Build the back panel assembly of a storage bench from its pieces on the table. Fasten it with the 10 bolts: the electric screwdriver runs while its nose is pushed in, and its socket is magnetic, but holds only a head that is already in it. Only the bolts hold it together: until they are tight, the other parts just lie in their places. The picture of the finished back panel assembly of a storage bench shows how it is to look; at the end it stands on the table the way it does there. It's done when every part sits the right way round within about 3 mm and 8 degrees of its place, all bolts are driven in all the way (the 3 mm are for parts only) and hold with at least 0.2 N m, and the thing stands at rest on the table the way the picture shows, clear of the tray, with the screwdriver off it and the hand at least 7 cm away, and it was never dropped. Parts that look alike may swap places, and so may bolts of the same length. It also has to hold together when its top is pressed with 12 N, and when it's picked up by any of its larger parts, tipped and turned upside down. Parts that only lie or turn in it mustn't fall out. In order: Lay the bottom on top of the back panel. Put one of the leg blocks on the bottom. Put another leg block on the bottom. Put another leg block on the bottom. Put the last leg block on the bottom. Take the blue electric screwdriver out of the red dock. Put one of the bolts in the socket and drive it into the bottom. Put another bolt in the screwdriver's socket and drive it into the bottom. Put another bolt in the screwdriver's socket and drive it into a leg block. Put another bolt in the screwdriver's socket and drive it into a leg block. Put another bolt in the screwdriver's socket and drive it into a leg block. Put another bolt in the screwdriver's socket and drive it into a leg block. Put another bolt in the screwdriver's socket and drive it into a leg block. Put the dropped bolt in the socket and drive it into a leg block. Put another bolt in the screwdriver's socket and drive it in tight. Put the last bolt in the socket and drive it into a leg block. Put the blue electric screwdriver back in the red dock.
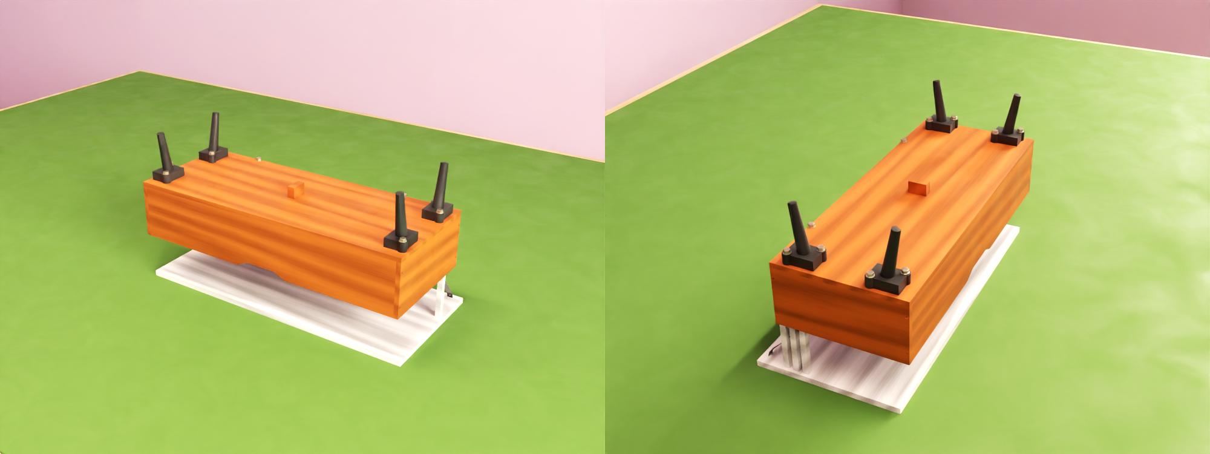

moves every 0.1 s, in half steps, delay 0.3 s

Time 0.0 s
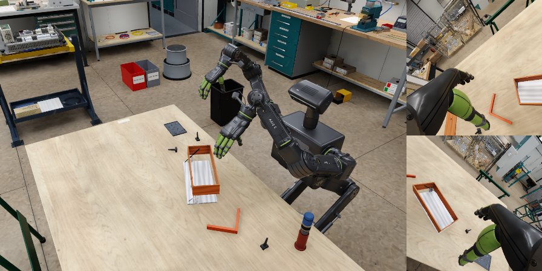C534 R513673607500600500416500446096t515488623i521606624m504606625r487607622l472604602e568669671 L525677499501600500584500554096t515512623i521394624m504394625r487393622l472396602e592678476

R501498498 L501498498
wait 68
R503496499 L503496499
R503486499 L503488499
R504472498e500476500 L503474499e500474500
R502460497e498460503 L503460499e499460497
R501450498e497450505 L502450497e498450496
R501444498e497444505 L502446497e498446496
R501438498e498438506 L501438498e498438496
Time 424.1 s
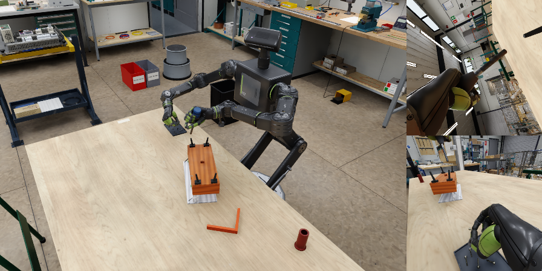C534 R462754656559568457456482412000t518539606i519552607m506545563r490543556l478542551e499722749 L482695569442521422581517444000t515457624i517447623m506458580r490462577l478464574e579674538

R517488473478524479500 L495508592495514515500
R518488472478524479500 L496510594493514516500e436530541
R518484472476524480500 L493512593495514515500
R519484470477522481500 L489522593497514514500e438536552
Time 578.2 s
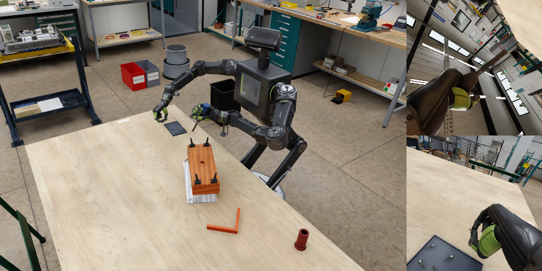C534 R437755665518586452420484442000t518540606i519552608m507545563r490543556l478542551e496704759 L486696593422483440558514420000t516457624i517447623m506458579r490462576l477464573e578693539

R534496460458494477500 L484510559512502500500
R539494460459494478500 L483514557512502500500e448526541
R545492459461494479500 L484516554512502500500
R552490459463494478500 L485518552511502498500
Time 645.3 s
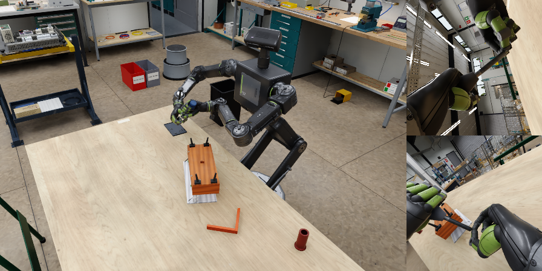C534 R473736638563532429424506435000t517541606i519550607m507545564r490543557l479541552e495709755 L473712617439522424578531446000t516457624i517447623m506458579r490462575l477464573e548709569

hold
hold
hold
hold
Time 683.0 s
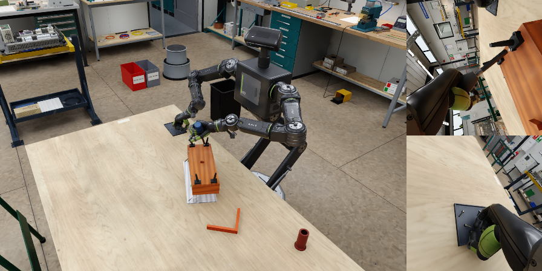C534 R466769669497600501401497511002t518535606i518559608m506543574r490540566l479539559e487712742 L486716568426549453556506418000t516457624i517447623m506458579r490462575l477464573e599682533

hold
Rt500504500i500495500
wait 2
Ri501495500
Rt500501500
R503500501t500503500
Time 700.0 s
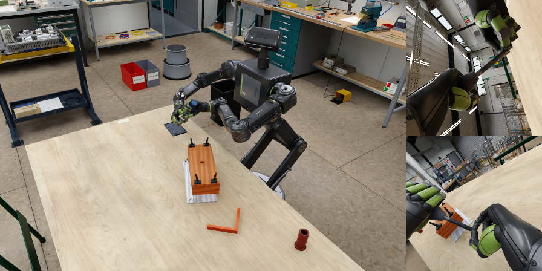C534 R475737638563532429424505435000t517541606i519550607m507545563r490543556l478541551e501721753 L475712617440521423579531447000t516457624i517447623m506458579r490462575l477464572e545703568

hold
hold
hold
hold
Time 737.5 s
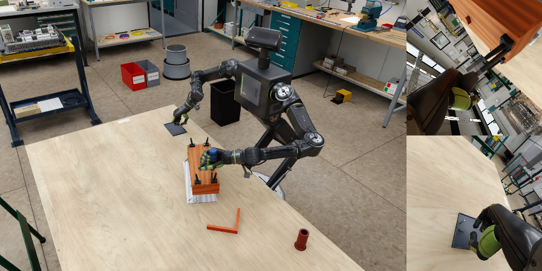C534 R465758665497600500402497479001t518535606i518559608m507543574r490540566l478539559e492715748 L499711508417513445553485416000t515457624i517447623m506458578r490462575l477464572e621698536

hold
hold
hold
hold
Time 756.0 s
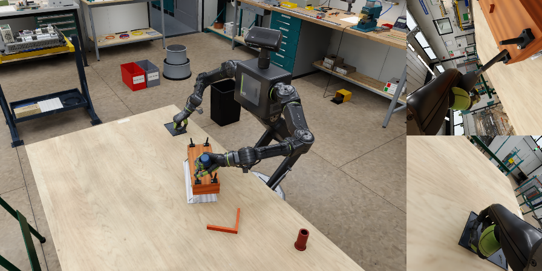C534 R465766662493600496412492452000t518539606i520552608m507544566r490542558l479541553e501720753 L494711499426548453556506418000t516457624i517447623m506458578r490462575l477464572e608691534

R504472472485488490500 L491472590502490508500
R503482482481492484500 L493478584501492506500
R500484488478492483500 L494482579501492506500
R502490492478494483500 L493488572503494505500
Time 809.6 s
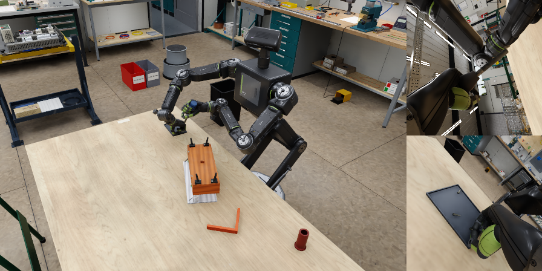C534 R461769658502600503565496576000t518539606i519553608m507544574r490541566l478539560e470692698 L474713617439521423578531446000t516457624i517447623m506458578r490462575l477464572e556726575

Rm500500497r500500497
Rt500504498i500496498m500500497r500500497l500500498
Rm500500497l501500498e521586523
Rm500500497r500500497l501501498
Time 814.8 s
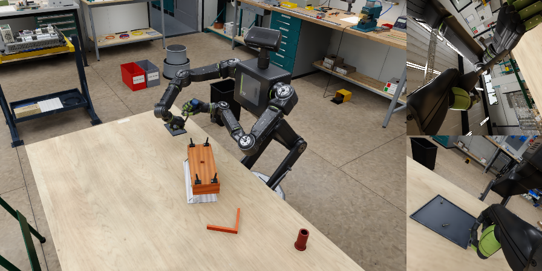C534 R461761656498599517588493548000t518539606i519551608m507545563r490543556l478542551e470692697 L474710620428507431568531433000t516457624i517447623m506458578r490462575l477464572e558724570

R502490487522550501500 L505494504494510506500
R503492486520550497500 L501502502497506502500
R503490489520550495500 L498506501
R502490492521548492500
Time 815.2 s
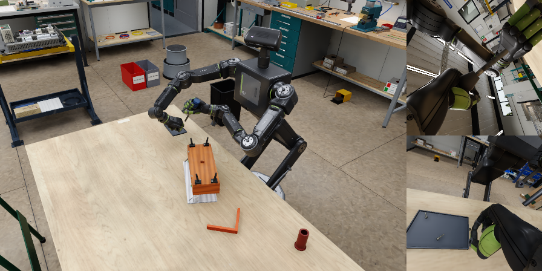C534 R462759654507594532599490510000t518539606i519551608m507545563r490543556l478542551e471693692 L474708623421496439557530424000t516457624i517447623m506458578r490462575l477464572e560722566

R501490490518548491500
R502492492517550490500
R503492493516550488500
R503492493515548486500
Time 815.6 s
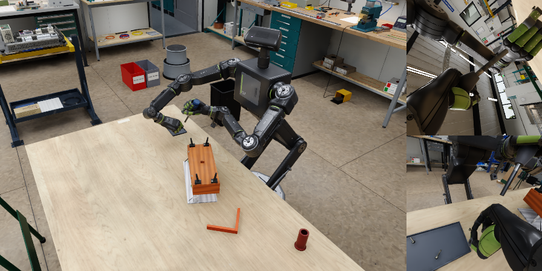C534 R462757651525588541595487470000t518539606i519551608m507545563r490543556l478542551e472696688 L474709623420495441555530422000t516457624i517447623m506458578r490462575l477464572e561722565

R503492493516548483500
R503492493513550483500
R504492495511550484500
R505490497509550480500e495508557
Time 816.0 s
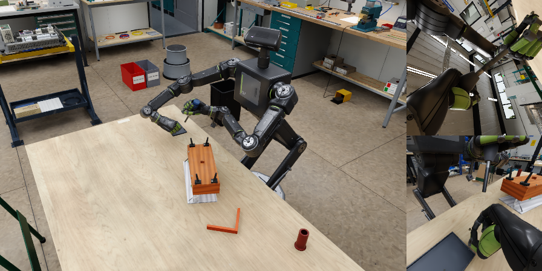C534 R463755649552577536571483432000t518539606i519551608m507545563r490543556l478542551e473700690 L474709623420495441555530422000t516457624i517447623m506458578r490462575l477464572e561722565

R505492497506550480500
R507492496505550481500e507522573
R509492495504550479500
R510494497501550478500t500503499e522536583
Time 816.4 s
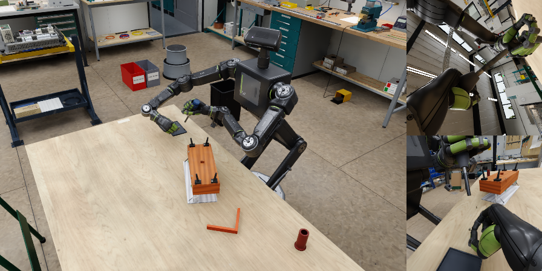C534 R464754648571567520542482411000t518539606i519551608m507545563r490543556l478542551e472702699 L474709623420495441555530422000t516457624i517447623m506458578r490462575l477464572e561722565

R510494497499550479500e530540585
R509492499496550479500e538538582
R508488498495550480500e543534579
R510490497493550481500e548532576
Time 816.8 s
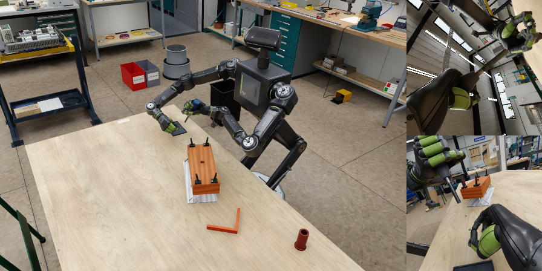C534 R466752646583554492503480402000t518539606i519551608m507545563r490543556l478542551e475708717 L474709623420495441556530422000t516457624i517447623m506458578r490462575l477464572e561722565

R512490497490550480500e555532572
R514490496489550481500e561532566
R515490493488550484500e566536558
R515488491486548485500e570540549
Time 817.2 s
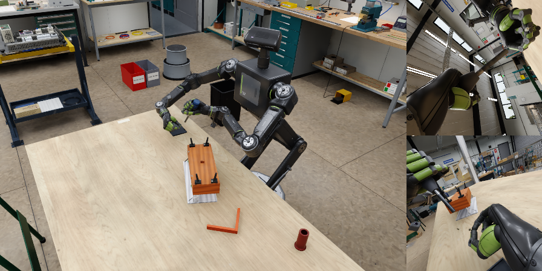C534 R467750644581540458463479409000t518539606i519551608m507545563r490543556l478542551e484715735 L474709623420495441555530422000t516457624i517447623m506458578r490462575l477464572e561722565

R518486491484546486500e575544539
R518484491486540488500e574544525
R515484491488532491500
R514482492492520495500e539522507
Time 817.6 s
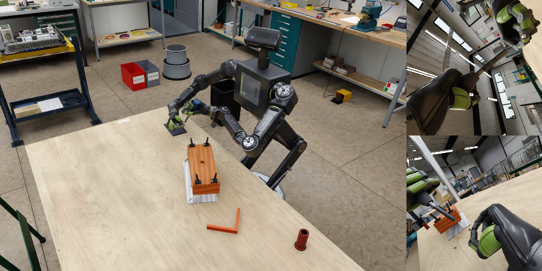C534 R470747641561523424427478435000t518539606i519551608m507545563r490543556l478542551e503725750 L474709623420495441555530422000t516457624i517447623m506458578r490462575l477464572e561723565

R515478493
hold
L503498501
R502498499
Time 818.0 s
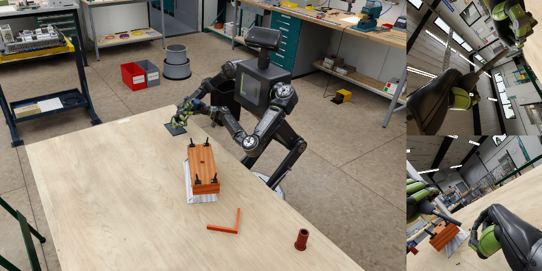C534 R472743639549517414417477449000t518539606i519551608m507545563r490543556l478542551e511730752 L474709623420495441555530422000t516457624i517447623m506458578r490462575l477464572e561722565

hold
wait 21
R504496500e504504500
R504490502
R504488502e505502501
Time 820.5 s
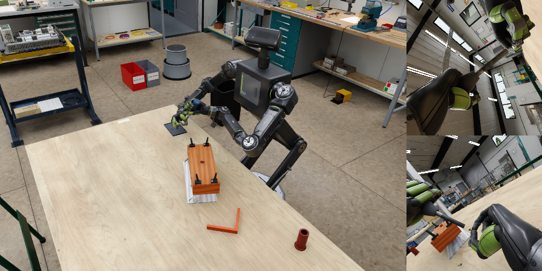C534 R472742639549516414417478449000t518539606i519551608m507545563r490543556l478542551e511729752 L474709623420495441556530422000t516457624i517447623m506458578r490462575l477464572e561722565

R504488500
R505492497
R503494498
hold
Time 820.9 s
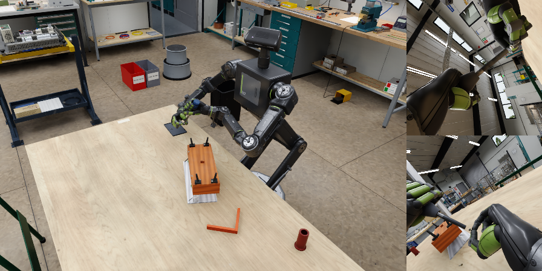C534 R472741639549516414417478449000t518539606i519551608m507545563r490543556l478542551e512730753 L474709623420495441556530422000t516457624i517447623m506458578r490462575l477464572e561722565

hold
hold
hold
hold
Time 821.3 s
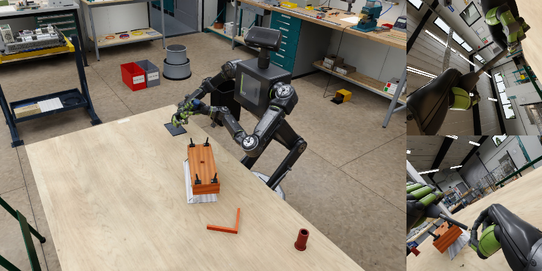C534 R473740639549516414417478449000t518539606i519551608m507545563r490543556l478542551e512730753 L474709623420495441556530422000t516457624i517447623m506458578r490462575l477464572e561722565

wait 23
Rt500504498i501494496
R504496500t500509496i502491494m500500501r500500501l500499501e508508498
R506496499t501513493i503487491
R505494497
Ri503486490r500500499l500500499e505506497
Rt501513492m500500499
R504494500e508508498
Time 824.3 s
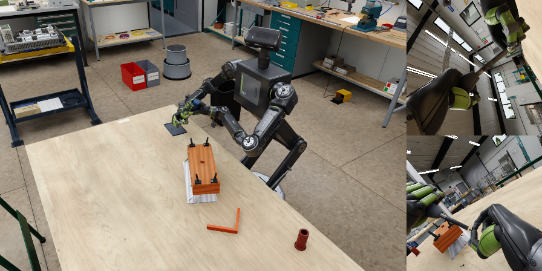C534 R473740639549516414417478449000t518539606i519551608m507545564r490543557l478541552e513731753 L474709623420495441556530422000t516457624i517447623m506458578r490462575l477464572e561722565

Rl501501500
R505494497e505506497
R505492497503502501500
R506490499507502500500
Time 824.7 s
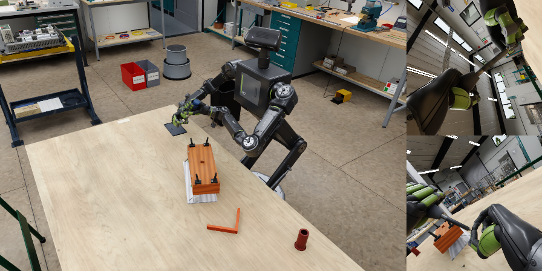C534 R473739639549516414417478449000t518539606i519551608m507545563r490543556l478541551e514732752 L474709623420495441556530422000t516457624i517447623m506458578r490462575l477464572e561722565

R506490499510504501500t502513492
R505488497510504501500
R507486496510504501500
R507486496508504502500t504511494i503488491
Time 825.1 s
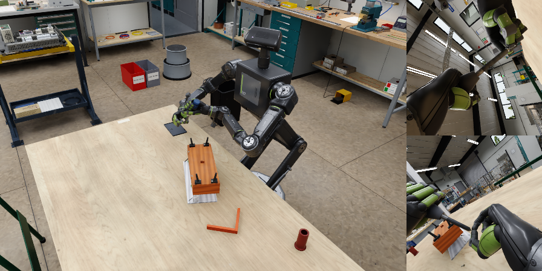C534 R473738638547521414416480449000t516539606i519551608m507545563r490543556l478542551e513729754 L474709623420495441555530422000t516457624i517447623m506458578r490462575l477464572e561722565

R507484496504502500500
R510484497m500500501
Rl500499501
R507490496t503510495i502490492r500500501
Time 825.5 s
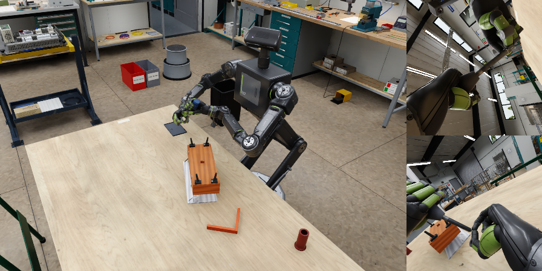C534 R474737638545526414415483450000t516539606i519550608m507545563r490543556l478542551e509723757 L474708623419495441555530422000t516457624i517447623m506458578r490462575l477464572e561722564

Rt502509495i502492495m500500501
R506490494t502510495r500499501
Rt502509495m500500502r500499501l501500501
Rt501507496i501494496r500499501
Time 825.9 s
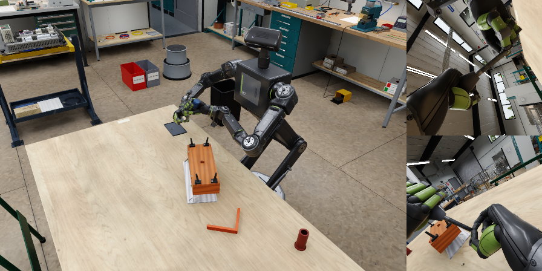C534 R474736638545526414415483450000t517540606i520549607m507545564r490543557l478541552e509722757 L474708623419495441555529422000t516457624i517447623m506458578r490462575l477464572e561722564

R505490497t501506497m499499502r500500502l501500502
Rt501504498i501496498m499499502r500500502l500499502
Ri499497498m500499503r500499502l500499502
R505498497i498499499r500499502l500499502
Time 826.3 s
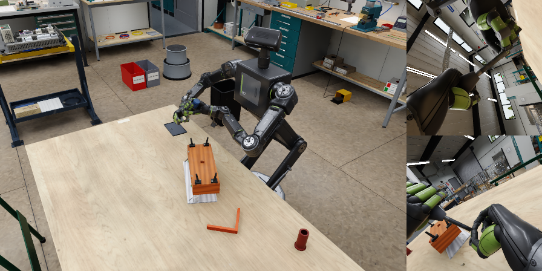C534 R474736638545526414415483450000t517540606i521549607m507545565r490542558l479541553e508722757 L474708622420495441555529422000t516457624i517447623m506458578r490462575l477464572e561722564

Rm500500502 Lt502487495
Rt502505498i500497498
Rt502506497i501496497
Ri501495497m500500499r500500499l500500499 Lt502486494
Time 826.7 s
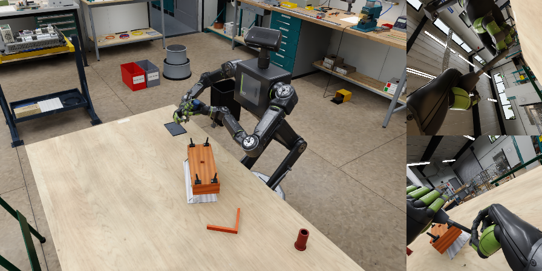C534 R474735638545525414415483450000t517541606i520549607m507544568r490541561l478540555e508722757 L474709623420495441556528422000t516457624i517447623m506458578r490462575l477463572e561722564

R503500498t502507496i500494496
Rm500500498l500501499
Rt501508496i499494496r500501499 Lt502486495
Rt501509495r500501499l501501499
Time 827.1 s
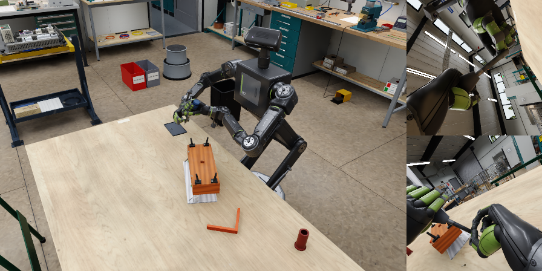C534 R475735638545526414415483450000t517541606i522549607m506544569r490541561l478540555e508722757 L474709623420494441556528422000t516457624i517447623m506458578r490462575l477463572e561722564

Ri498494496m500500499r500501498
Rt503509495i501492495m500501499l500500499
Rt503510494i502491494m500501498l500500499
hold
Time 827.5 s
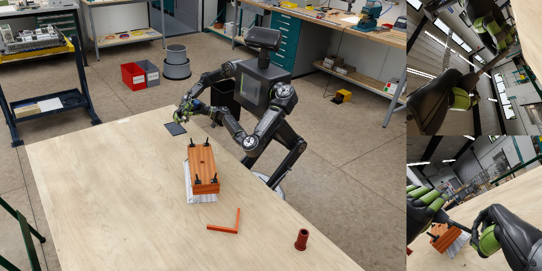C534 R475735638545526414415483450000t516541606i520550607m506544567r490542560l479541554e508722757 L474709623420494441556529422000t516457624i517448623m506458578r490462575l477463572e561722564

hold
Rr499500499l500500499
Ri502490493
Rt503511493m500500499
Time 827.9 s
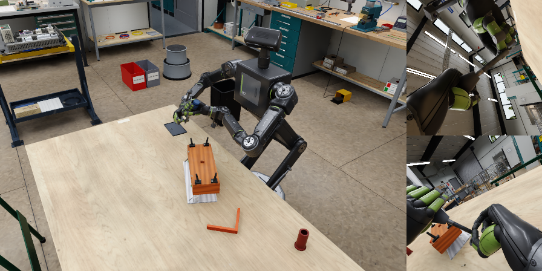C534 R474735638545526414415483450000t516542606i519550607m506545565r490542558l478541552e508722757 L474709623420494441556528422000t516457624i517448623m506458578r490462575l477463572e561722564

hold
Rl500501500
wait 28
R503502498
R502508499
R500510500
R498510501
R500508500t503508495i501493495m500500501r500500501l501499501
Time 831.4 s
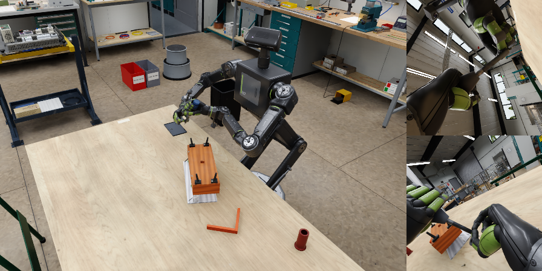C534 R474736638545526414415483450000t516542606i520550607m506545564r489542557l478542552e508722757 L474709623420494441556528422000t516457624i517448623m506458578r490462575l477463572e561722564

R502506499t502501498i500500498m500499505r501498503l501498503 L503494501
R494498509t502495500i499507500m500501507r501498506l501498506 L507482496
R483490522501500502500t501493501i498509501m500500506r500499504l500499503 L514466489
R462486518508500505500m500500505r500500503l500500502 L519450474502500499500e501470474
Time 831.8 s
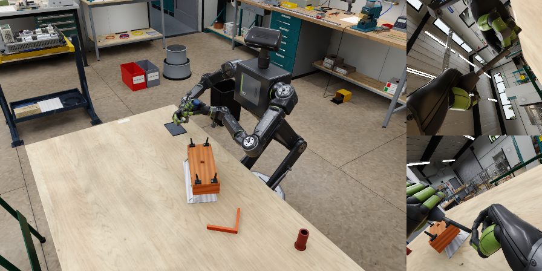C534 R474738638545525414415483450000t516542606i520550607m506545565r490542558l478541553e509724757 L474709623420494441555529422000t516457624i517448623m506458578r490462575l477463572e561722565

R444486504515498510500m500499504r500500502l500500502 L519438458500500493500
R448490485525494515500r500500502l501499503 L513434441500500488500
R470494469536494520500r500500502l500500502e425426480 L509440429498502485500
R491498466540494523500r500500502l500500501 L503450428494504483500
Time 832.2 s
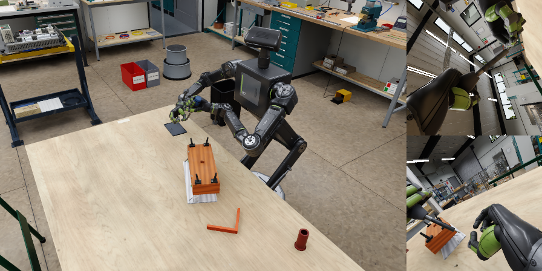C534 R467736642545530416416483449001t517535606i518558608m506544572r490540563l478540557e508721758 L477701619419495441555529422000t516457624i517447623m506458578r490462575l477463572e561719561

R507500465535494523500 L497456429493504481500
R518502464535494523500 L492462430493504481500e538420451
R524506459536494525500 L488468426490504480500
R529508455537494527500 L483476419489506478500
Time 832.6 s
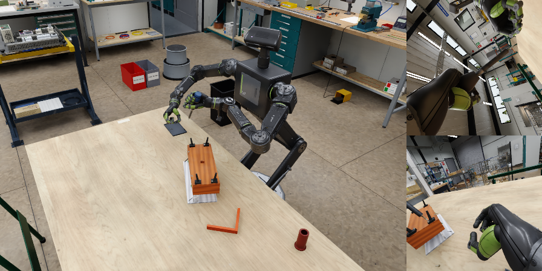C534 R461737636542557429421485440002t517535607i518559608m506544574r490540566l479539559e492707753 L477690604418503443557519420000t516457624i517447623m506458578r490462575l477463572e567705549

R535510453537496527500 L483488414486506478500
R540512454537496527500 L485506418485504479500
R545514459535494528500 L487530433485504483500
R552518462534494529500 L490546450487504487500
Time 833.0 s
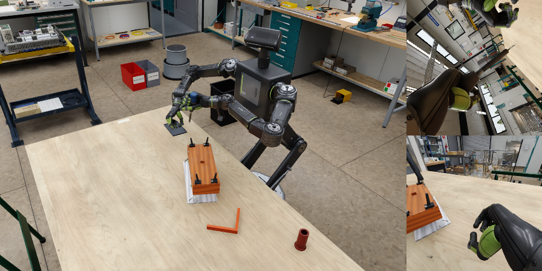C534 R466740627533580450427488433002t517535607i518559608m506544574r490540566l479539559e484704744 L474685587417510445556504417000t516457624i517447623m506458578r490462575l477463572e576688539

R557524463533494527500 L496552474e510506497
R563528464532494525500e487524405 L501550497498500497500
R568532470528494523500 L504542507
R569530479521496520500 L503530510
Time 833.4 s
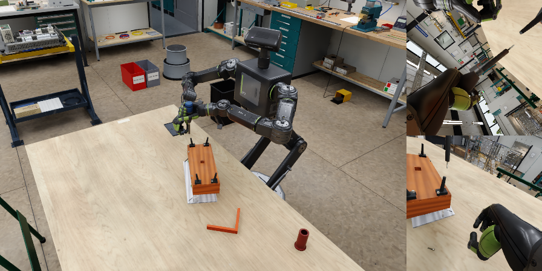C534 R477746618514597478432493427002t517535607i518559608m506544574r490540566l479539559e477712723 L470694573417514446553488416000t516457624i517447623m506458578r490462575l477463572e584682536

R567540494517496513500 L504536507
R553532503511498510500 L503520505
R535528507
R519522507 L502498503
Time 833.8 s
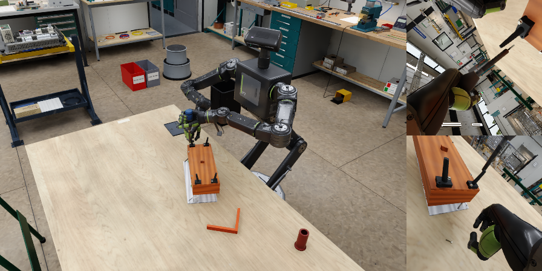C534 R490753614501600494435496424002t517535607i518559608m506544574r490540566l479539559e478715709 L471703574417514446553488416000t516457624i517447623m506458578r490462575l477463572e584686536

hold
L501498502501502497500
hold
hold
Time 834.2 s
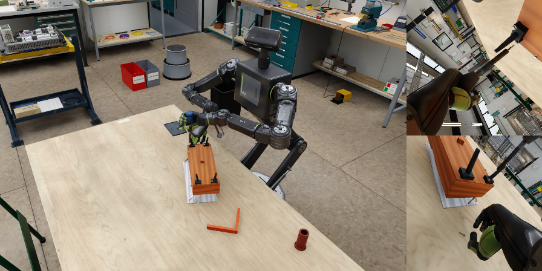C534 R496759615498600497436497424002t517535607i518559608m506544574r490540566l479539559e480720704 L471704575417514446553488416000t516457624i517447623m506458578r490462575l477463572e584689537

hold
hold
hold
hold
hold
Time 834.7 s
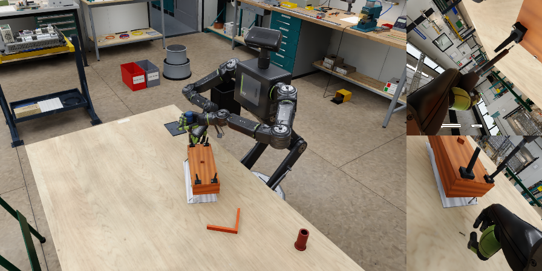C534 R496759615498600497436497424002t517535607i518559608m506544574r490540566l479539559e480720705 L471705575417514446552487416000t516457624i517447623m506458578r490462575l477463572e584688536

hold
hold
hold
hold
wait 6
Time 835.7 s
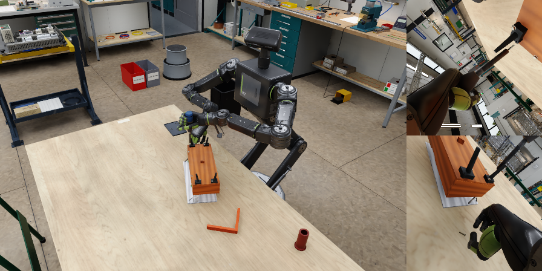C534 R496759615498600497436497424002t517535607i518559608m506544574r490540566l479539559e480720705 L471705575417514446552487416000t516457624i517447623m506458578r490462575l477463572e584688536

hold
hold
hold
hold
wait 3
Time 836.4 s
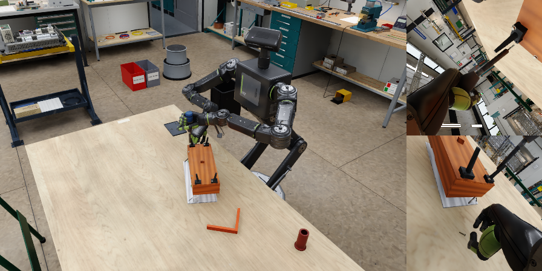C534 R496759615498600497436497424002t517535607i518559608m506544574r490540566l479539559e480720705 L471705575417514446552487416000t516457624i517447623m506458578r490462575l477463572e584688536

hold
hold
hold
hold
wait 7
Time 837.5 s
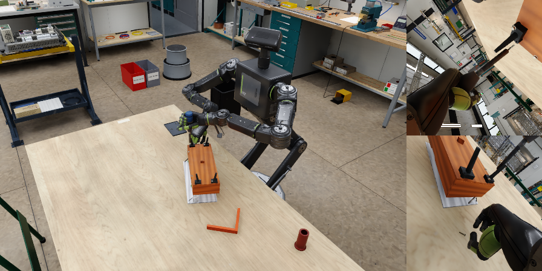C534 R496759615498600497436497424002t517535607i518559608m506544574r490540566l479539559e480720705 L471705575417514446552487416000t516457624i517447623m506458578r490462575l477463572e584688536

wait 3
L502498503
L501498506
L500500507
hold
L502500503
L502500503
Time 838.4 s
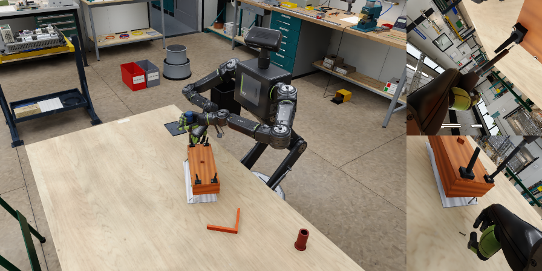C534 R496759615498600497436497424002t517535607i518559608m506544574r490540566l479539559e480720705 L471705575417514446552487416000t516457624i517447623m506458578r490462575l477463572e584688536

L501500502
L501500502
L501502502
hold
